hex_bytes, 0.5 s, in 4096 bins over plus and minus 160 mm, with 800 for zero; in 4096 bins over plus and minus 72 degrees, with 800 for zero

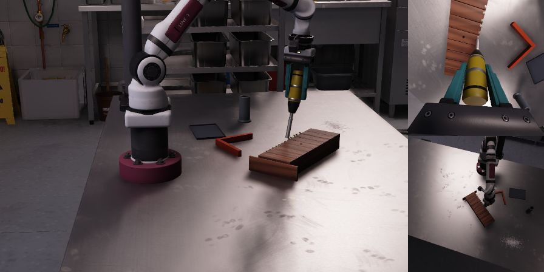R 263 444 1792, -5 100 1, -89 -5 46, 37. Camera 621, 0 30 95, 100 1 0

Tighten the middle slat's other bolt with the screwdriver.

90683376784564F7E9A8B
